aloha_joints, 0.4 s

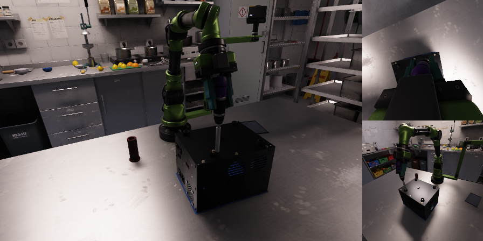R joints 4 12 -7 78 -20 78 -22, 486 -74 342, 41 -5 -91, -17 -99 -2, 35. Camera 886 -369 524, -83 38 -42, 43 90 -3
[0.062, 0.216, -0.116, 1.354, -0.341, 1.365, -0.392, 0.37]

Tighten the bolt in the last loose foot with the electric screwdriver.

[0.063, 0.222, -0.117, 1.326, -0.351, 1.393, -0.402, 0.00]
